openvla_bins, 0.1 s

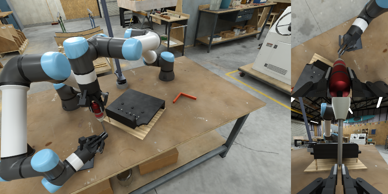R -225 209 766, 58 -53 62, 81 34 -48, 9. L -220 48 651, 4 78 62, -100 2 4, 37. Camera 724, -5 -78 -63

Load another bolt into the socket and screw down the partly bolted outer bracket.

127 130 127 128 128 128 36 128 128 128 128 128 128 81
